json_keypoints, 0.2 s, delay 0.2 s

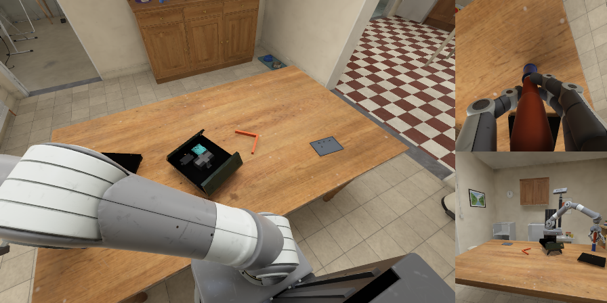R 399 536 141, 0 0 -100, 48 87 0, 19, tips 0 -24 175, 30 6 177, 0 18 178, -30 94 176. Base. Camera 8 125 775, 56 -26 -79, -42 -91 0
{"arm": {"points": [399.0, 535.7, 260.7, 389.7, 519.3, 140.7, 408.4, 553.0, 140.8], "thumb": [0.0, -24.1, 174.6], "index": [30.3, 5.8, 177.1], "middle": [0.0, 17.7, 177.8], "ring": [-30.3, 94.0, 176.0]}, "base": [0.0, 0.0, 0.000]}

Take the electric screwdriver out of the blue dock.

{"arm": {"points": [400.5, 535.6, 305.0, 395.0, 525.7, 184.9, 406.5, 546.4, 185.0], "thumb": [0.0, -0.5, 164.3], "index": [30.3, -3.2, 173.1], "middle": [0.0, -9.3, 163.8], "ring": [-30.3, 94.1, 175.9]}}
